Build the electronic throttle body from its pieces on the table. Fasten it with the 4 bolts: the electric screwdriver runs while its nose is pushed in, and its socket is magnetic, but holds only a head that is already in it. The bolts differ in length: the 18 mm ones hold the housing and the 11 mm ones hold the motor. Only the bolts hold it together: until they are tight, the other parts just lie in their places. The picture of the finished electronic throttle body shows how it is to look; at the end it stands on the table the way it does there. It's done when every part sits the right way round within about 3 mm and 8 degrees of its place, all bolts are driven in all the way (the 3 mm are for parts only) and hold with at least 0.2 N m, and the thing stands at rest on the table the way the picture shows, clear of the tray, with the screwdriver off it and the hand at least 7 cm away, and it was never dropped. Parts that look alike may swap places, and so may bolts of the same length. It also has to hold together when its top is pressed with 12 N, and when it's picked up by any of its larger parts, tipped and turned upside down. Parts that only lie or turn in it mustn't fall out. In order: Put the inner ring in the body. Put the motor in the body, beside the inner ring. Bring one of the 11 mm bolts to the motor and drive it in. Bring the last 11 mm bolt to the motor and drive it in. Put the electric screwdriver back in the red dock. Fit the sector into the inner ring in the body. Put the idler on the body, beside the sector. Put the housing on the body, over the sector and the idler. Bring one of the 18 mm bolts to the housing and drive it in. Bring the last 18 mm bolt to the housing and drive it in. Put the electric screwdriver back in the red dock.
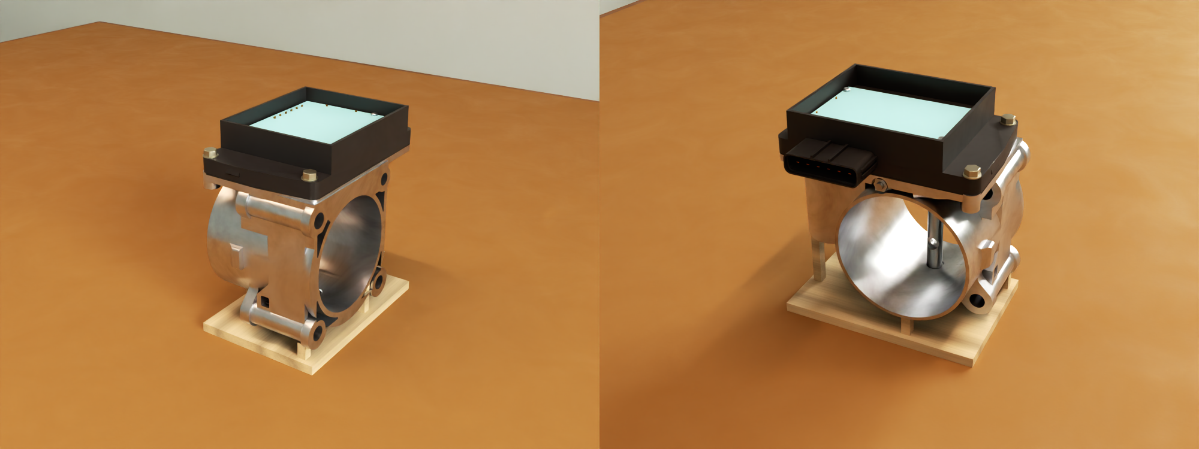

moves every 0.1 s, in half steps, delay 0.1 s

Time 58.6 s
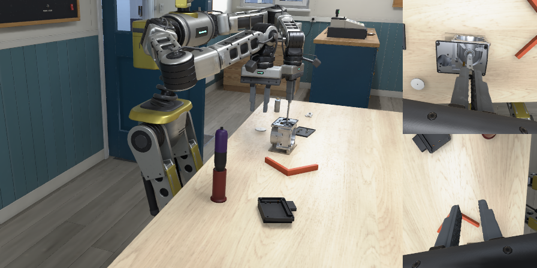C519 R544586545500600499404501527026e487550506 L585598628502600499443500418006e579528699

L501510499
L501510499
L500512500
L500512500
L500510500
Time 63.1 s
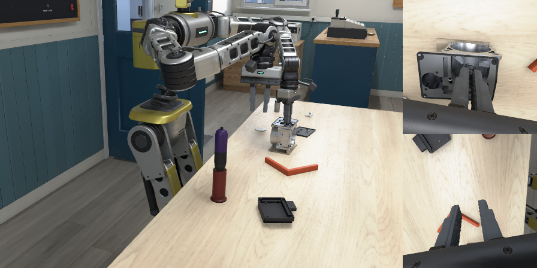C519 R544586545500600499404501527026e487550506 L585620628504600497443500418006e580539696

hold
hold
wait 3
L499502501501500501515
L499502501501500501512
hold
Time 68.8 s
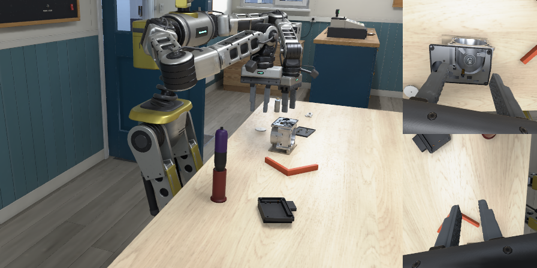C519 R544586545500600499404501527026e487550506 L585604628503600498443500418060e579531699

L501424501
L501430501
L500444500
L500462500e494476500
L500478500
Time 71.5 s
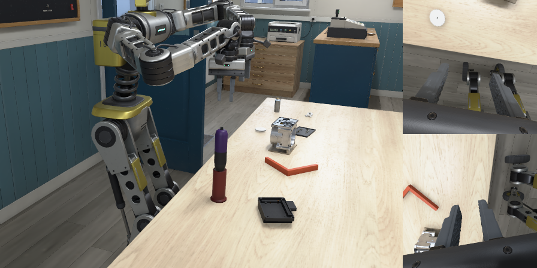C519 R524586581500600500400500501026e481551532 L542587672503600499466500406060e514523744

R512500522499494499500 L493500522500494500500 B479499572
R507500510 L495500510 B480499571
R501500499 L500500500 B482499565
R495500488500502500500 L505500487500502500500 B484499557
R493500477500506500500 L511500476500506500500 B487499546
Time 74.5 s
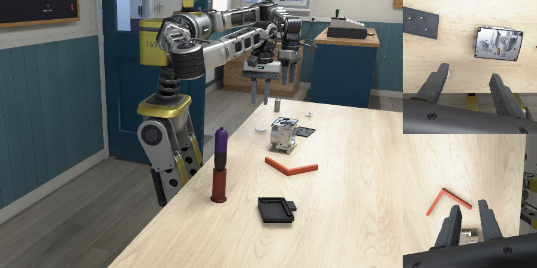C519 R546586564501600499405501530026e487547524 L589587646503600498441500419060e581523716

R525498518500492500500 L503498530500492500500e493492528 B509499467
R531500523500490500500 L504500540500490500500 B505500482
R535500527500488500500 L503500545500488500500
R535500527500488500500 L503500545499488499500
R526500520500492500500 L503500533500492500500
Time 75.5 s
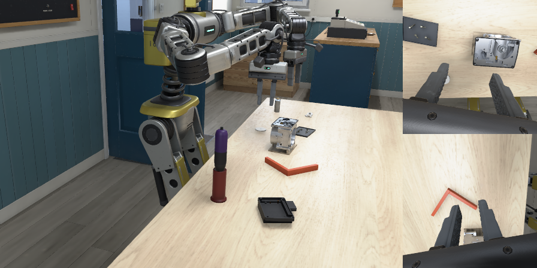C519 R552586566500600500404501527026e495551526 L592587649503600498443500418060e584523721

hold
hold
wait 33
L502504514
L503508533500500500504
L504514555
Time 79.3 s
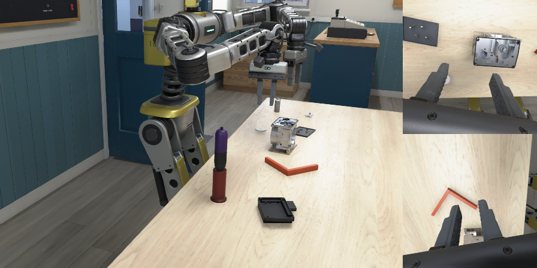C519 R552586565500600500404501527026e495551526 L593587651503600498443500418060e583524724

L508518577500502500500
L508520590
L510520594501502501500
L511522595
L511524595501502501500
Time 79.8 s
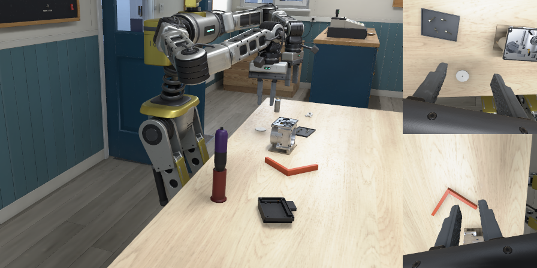C519 R552586566501600500404501527026e495550525 L595592673503600498442500419064e573529745

L509522597
L509522597501502501500
L509522597
L511522595503502500505
L511522595
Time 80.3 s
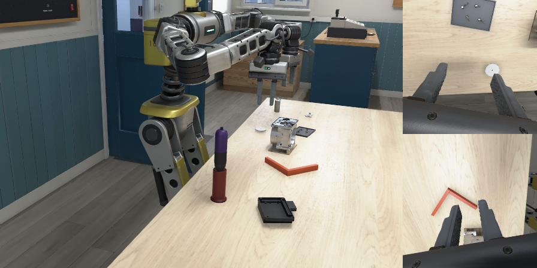C519 R552586565500600500404501527026e495551525 L597598699502600498441500419064e556535762

L509522597501502501500
L509522597
L509522597500502500500
L509522597
L509522597503502500500
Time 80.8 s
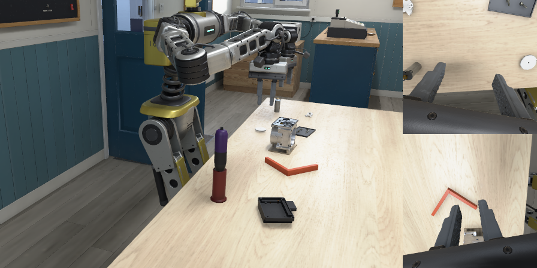C519 R552586565500600500404501527026e495551525 L600605726501600498439499421069e541539770

L508522595e465512512
L510522594
L510522594500502500500
L510524594
L508532577501502501500
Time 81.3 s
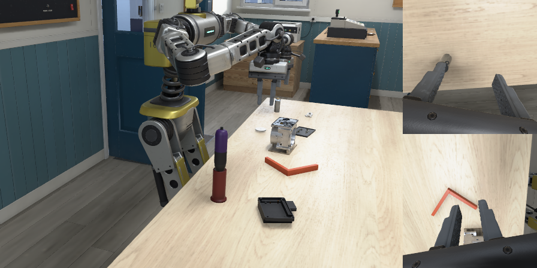C519 R552586565501600500404501527026e495551526 L603611752501600499438500422069e534540772

L506542554
L506542530
L501532513501500499500
L500518503
hold
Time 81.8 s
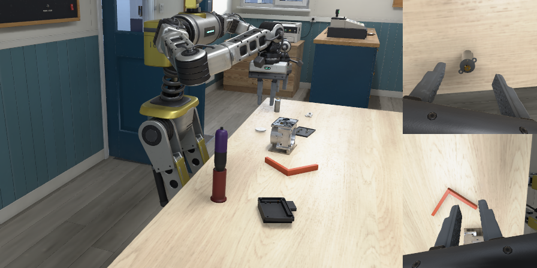C519 R552586565500600500404501527026e495551526 L604620762500600500437500422069e536540772

hold
hold
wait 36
L500500500500500500488
L499504501500502500500
L496510504500504500461
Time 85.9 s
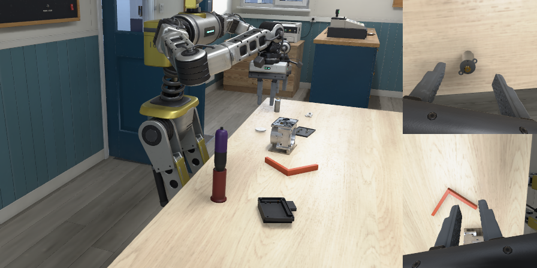C519 R552586565500600500404501527026e495551526 L604621762501600500437500422058e536540772

L494518508501506501500
L494526508501508501490
L495536507
L494544505501504499500
L497538503
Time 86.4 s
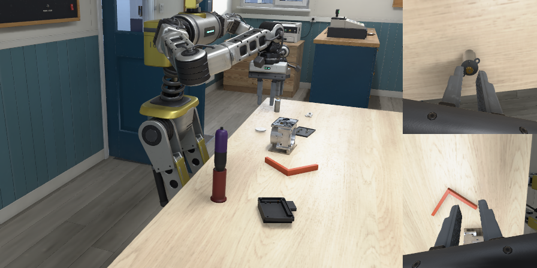C519 R552586565500600500404501527026e495551526 L602628764500600501433500426020e538540771

L499524501
L500510500
hold
L500504500500500500480
hold
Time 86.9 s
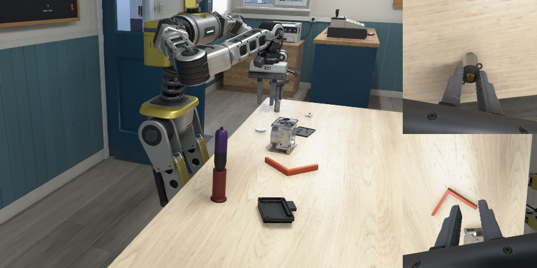C519 R552586565501600500404501527026e495551526 L602632764501600501433501426018e540540770

hold
hold
hold
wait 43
R500500500500500500504
R493498490500492500500 L499488499
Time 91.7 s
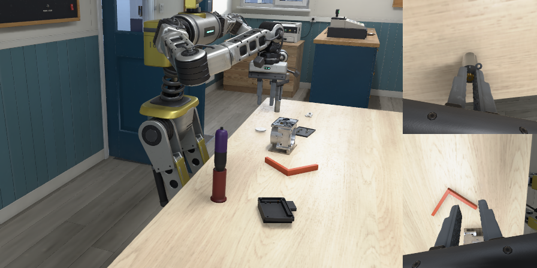C519 R552586565501600500404501527027e495551525 L602632764501600501433501426011e540541770

R480496475500480500511e465478488 L497466497
R461492451500464500500 L498440480501498499500
R448486431500452500509 L495424456503496497500
R442486421500444500500 L492430429504496496500
R439486418500440500509 L487448412504496496500
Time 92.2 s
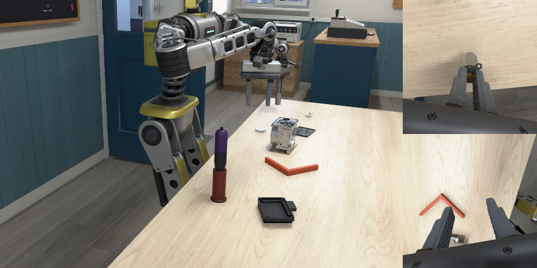C519 R541583551500600500400500491047e477545522 L601617755502600503434504425011e534540772

R439486418500438500500 L486460404503494494500
R438486416500438500509 L486464402503494494500
R438486416499440501500 L486466402506494495500
R437488419499440501504 L486468402506494495500
R448504431500448500500 L487470399503494494500
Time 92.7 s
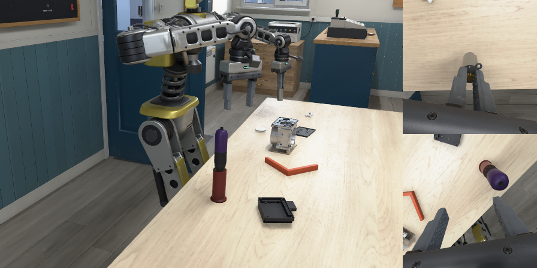C519 R524580529500600500421500439069e454537525 L597608729507599509439511422011e539539771

R461526449500460500500 L487472399503494494500
R477538469500476500500 L485474397505492493500
R491534487500490500500 L485476397505492493500e579492456
R497520497e496504501 L484478399505494493500
L485480400505494493500e587486432
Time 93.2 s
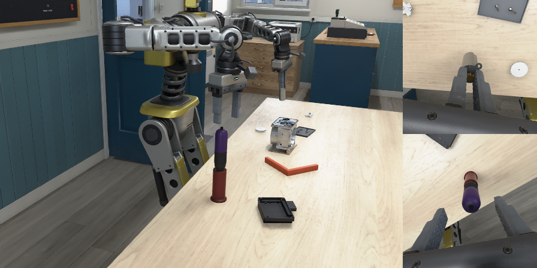C519 R519587521500600500435500424069e447534527 L593601701513598514445519419011e559539760

Re500508500 L484484399505494493500
R500500500 L487484396505494493500e585480406
Re500510500 L482488397505492493500
L487486396503492492500e566484389
L484494399505494493500
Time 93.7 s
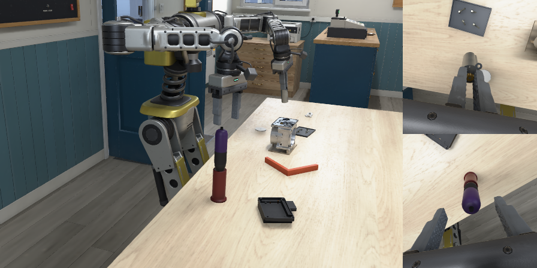C519 R519587521500600500435500424069e447535527 L589598673518596519451526417011e581536734

L487490396503494492500
L484498396505494493500
L484500396505494493500
L486510407502496493500
L489522426502496493500
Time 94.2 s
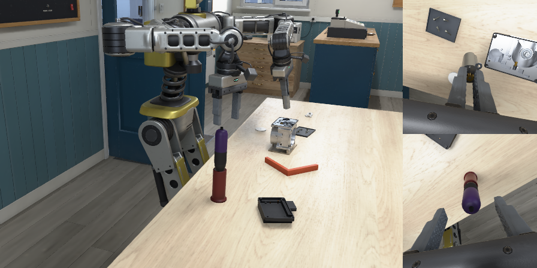C519 R519587521500600500435500424069e447535527 L585598645524594525458533415011e589536701

L494530454e497510443
Re500502500 L497530479
L500516494e500508494
L501504501
hold
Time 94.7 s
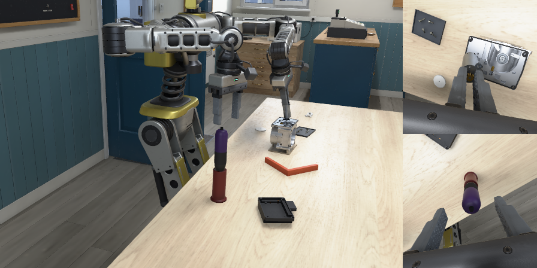C519 R519587521500600500435500424069e447535527 L584604639525593525460534415011e588539694

L500498500
hold
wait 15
L497502500
L497506500500498500500
L497508500
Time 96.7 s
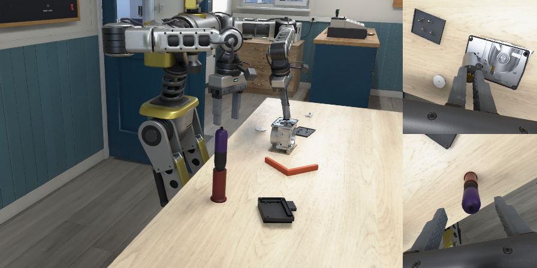C519 R519587521500600500435500424069e447535527 L584604639525594525460534415011e588539694

L500508500500498500500
L499504499
L497500497499500501500
L500500500497500503500
L503498503496500504500
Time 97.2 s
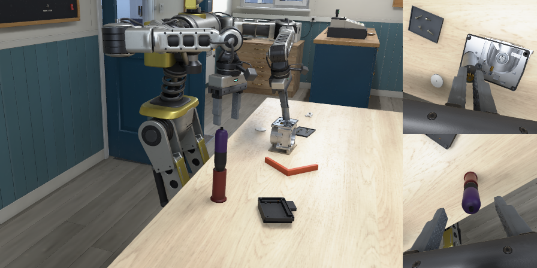C519 R519587521500600500435500424069e447535527 L584606639523594525460532414011e588540694

L503500503494500505500
L501500501494500505500
L503498503493500507500
L504498504491500508500
L504500504490500509500
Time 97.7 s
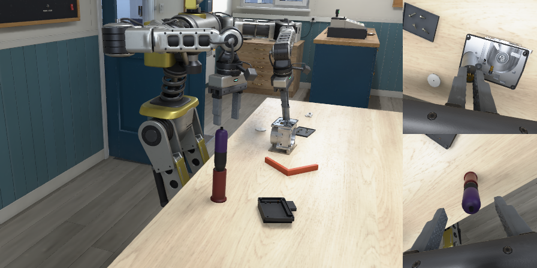C519 R519587521500600500435500424069e447535527 L585606640517597518459524412011e589541700

L504500504490500509500
L504498504490500509500
L504498504489500512500
L504498504489500512500
L504498504490500509500
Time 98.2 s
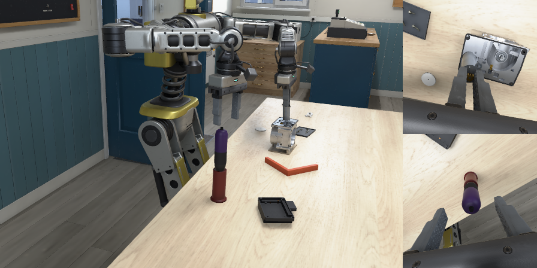C519 R519587521500600500435500424069e447535527 L586606641507599508457511410011e588543708

L504498504491500508500
L503498503493500507500
L503500503494500505500
L503500503496500504500
L504502502497500503500
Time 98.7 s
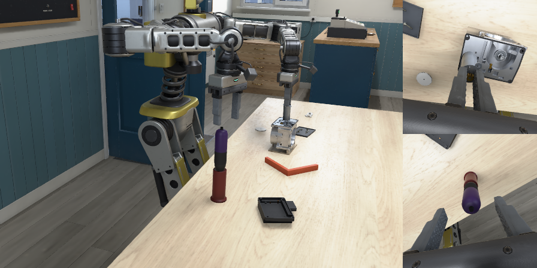C519 R519587521500600500435500424069e447535527 L587606642501600501457502410011e587544713

L504506502
L501508501
L501510501
L500510500
L500510500
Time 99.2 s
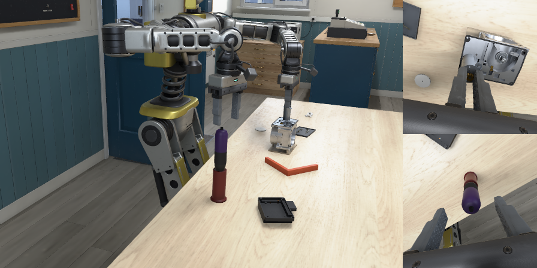C519 R519587521500600500435500424069e447535527 L587609643501600501456501410011e587545714

L500510500
L500508500
L500508500
L499510501
L500510503
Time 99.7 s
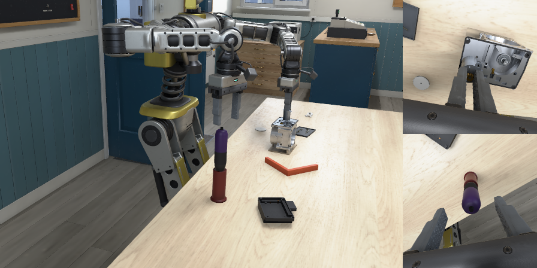C519 R519587521500600500435500424069e447535527 L587612643501600501456501410011e587547713

L500510500
L500510500
L500510500
L500510500
L500510500
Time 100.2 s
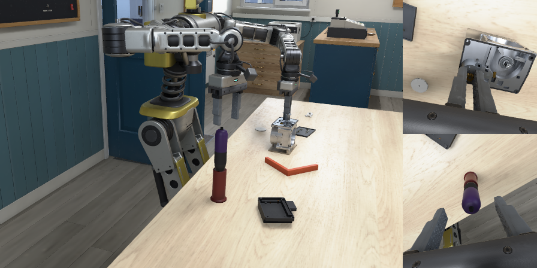C519 R519587521500600500435500424069e447535527 L587615643501600501456501410011e587548713

L500510500
L500508500
L497506500
L497504500
L499502501
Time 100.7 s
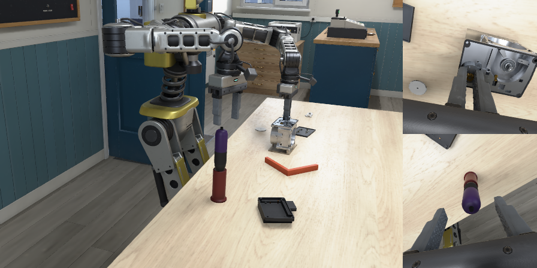C519 R519587521500600500435500424069e447535527 L587617643501600501456501410011e587549713

L500502503
L501504501
L501504499
L500498500500500500500
L500502500
hold
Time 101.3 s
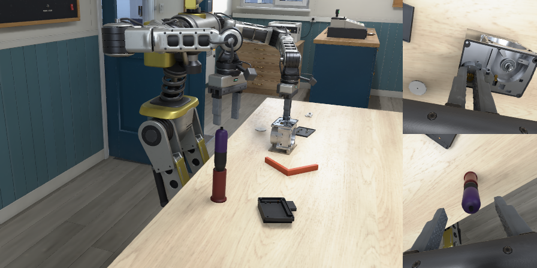C519 R519587521500600500435500424069e447535527 L587617643501600501456501410011e587549713

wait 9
L500504500501498501500
hold
L501504501
L501504504
L503504503
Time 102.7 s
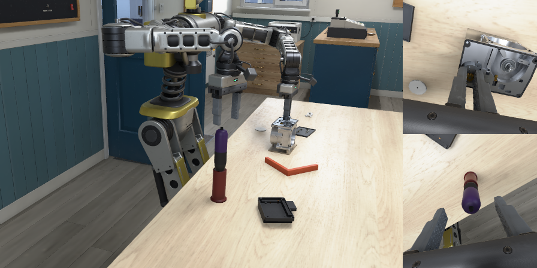C519 R519587521500600500435500424069e447535527 L587617643500600501457501410011e587550713

L504504502
L503500500
L501500499
L500500500
L500500503
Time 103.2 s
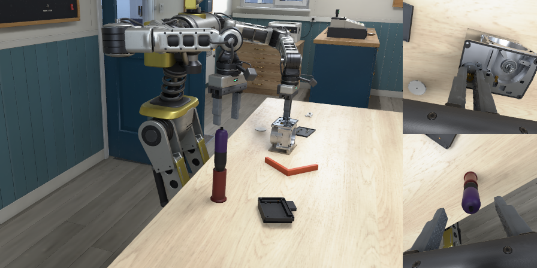C519 R519587521500600500435500424069e447535527 L587618643500600501457501410011e587550713

L500504503
L501508501
L501512501
L501510501
L501508501
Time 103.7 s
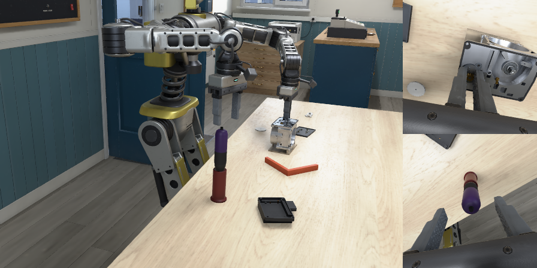C519 R519587521500600500435500424069e447535527 L587620643500600501457501410011e587551713

L501506501
hold
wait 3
L501508501501500501514
L501508501501500501511
hold
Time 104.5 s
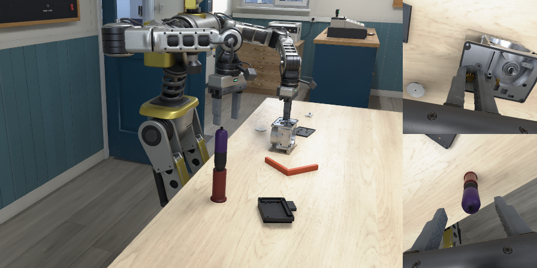C519 R519587521500600500435500424069e447535527 L588620643500600502457501410023e587551713

hold
L500506500500500500506
L499494499
L497476497500500500525
L500460497
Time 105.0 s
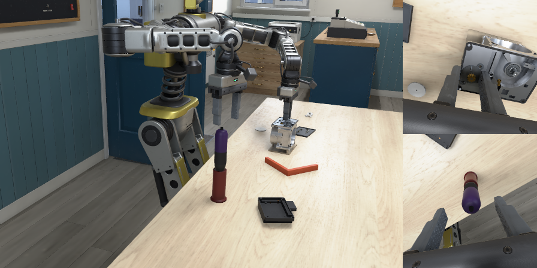C519 R519587521500600500435500424069e447535527 L588619643500600502457501410042e587550713

L500454500500500500508
L500464500
L500476500
L500488500
hold
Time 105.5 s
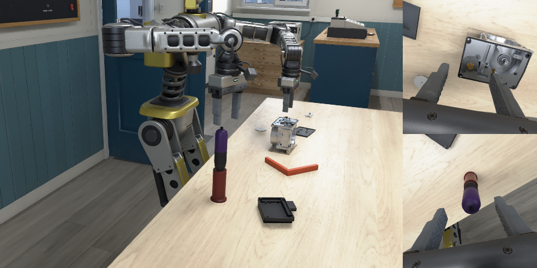C519 R519587521500600500435500424069e447535527 L588610643500600502457501410060e587546714

hold
hold
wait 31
L501498501500502500504
L512492513500510500500
L523484528500522500509
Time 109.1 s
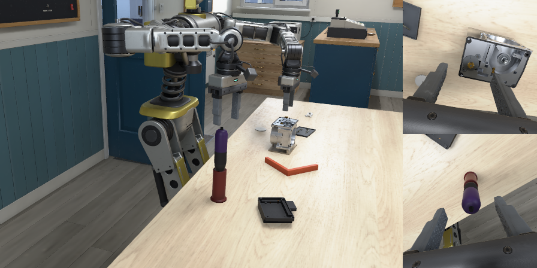C519 R519587521500600500435500424069e447535527 L589609644500600502454502411064e587546715

L539480549499536501500
L552482563499548501509
L560492570500554500500
L562504571500558500509
L562520571500558500500
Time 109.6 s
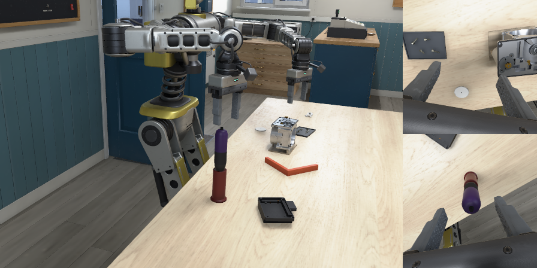C519 R519587521500600500435500424069e447535527 L602606660500600501420500439091e583543729

L560534570500556500507
L556546562500552500500
L551556556500546500500e489510518
L535560541500534500500
L520558525499520499500
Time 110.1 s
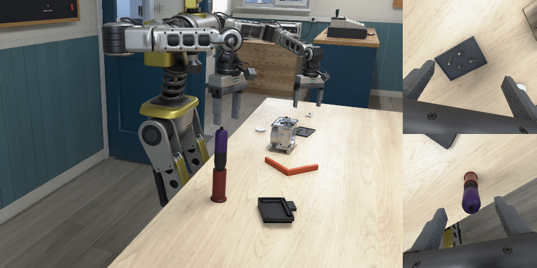C519 R519587521500600500434500424069e447534527 L616619676499600500402499479098e579547735

L508546512
L501528504501502499505
L499512499
L499504499
L500500500500500500497
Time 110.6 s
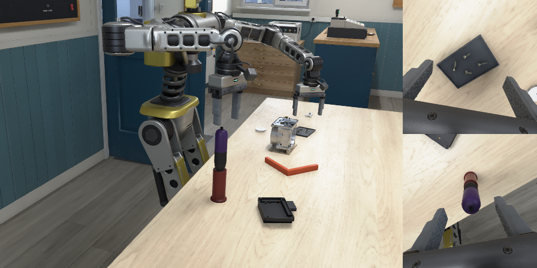C519 R519587521500600500435500424069e447534527 L617626677500600501401500483103e579549735

hold
L500500500
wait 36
L500502500500496500503
L500504500500486500500
L500506500500472500490
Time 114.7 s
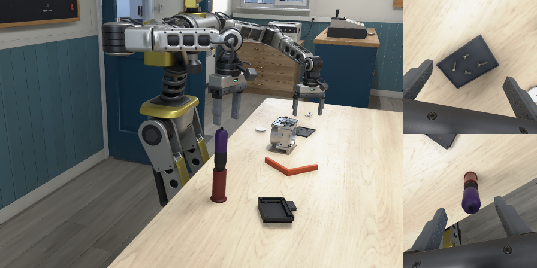C519 R519587521500600500435500424069e447534527 L617626678500600501402500479103e579550735

L501508499500456500500
L501510499500446500492
L500510500500442500500
L499512499499442499495
L499512499499442499500
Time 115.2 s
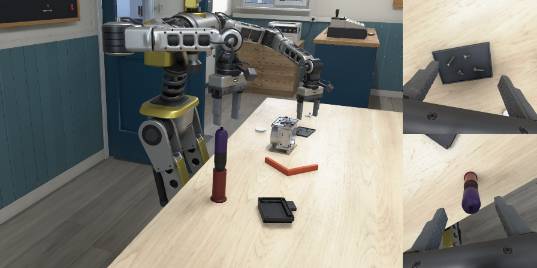C519 R519587521500600500435500424069e447534527 L617629677500600500424500435082e579552734

L500512500500440500494
L500512500500440500500
L500512500500440500495e503502497
L500510500500440500500
L501510499500440500494
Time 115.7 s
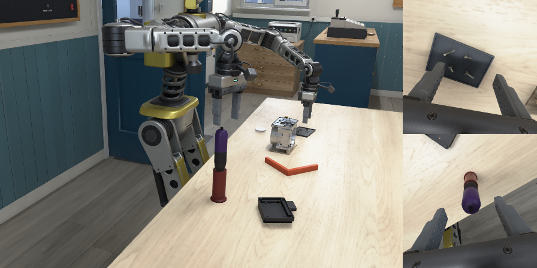C519 R519587521500600500435500424069e447535527 L617632677500600500471500404071e579553734

L500512500500442500500
L501512501500442500495
L500512500500440500500
L500512500500440500494
L500512500500440500500
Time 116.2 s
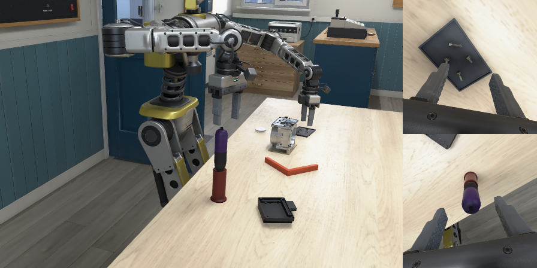C519 R519587521500600500435500424069e447535527 L617636677500600500526500404054e579556733

L500512500500440500495
L501510499500440500500
L501510499500444500496
L499510499500452500500e502500496
L499508499500462500500
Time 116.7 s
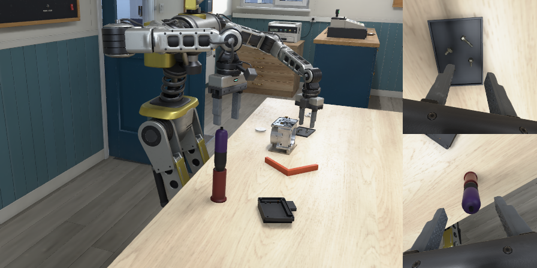C519 R519587521500600500435500424069e447535527 L617639677500600500572500430045e579558732

L500504500500474500500
L501504501500484500500
L501500501
L500500500500498500503
hold
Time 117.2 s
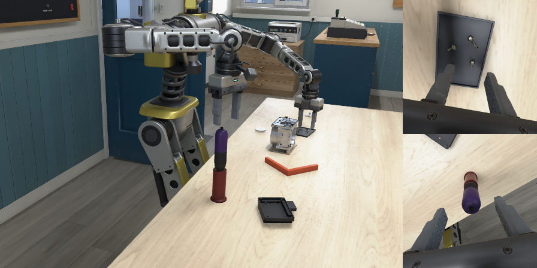C519 R519587521500600500435500424069e447535527 L617639677500600500581500441045e579558732

hold
hold
L500500500500500500503
L500500500500500500496
hold
hold
